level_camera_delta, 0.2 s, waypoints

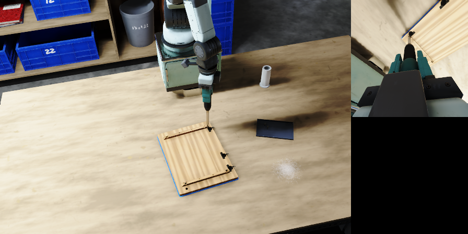R 62 983 1076, 0 100 0, -26 0 -97, 36. Camera 1173, -5 71 70, 100 6 0

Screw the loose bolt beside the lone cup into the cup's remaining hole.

R500501499500500500490
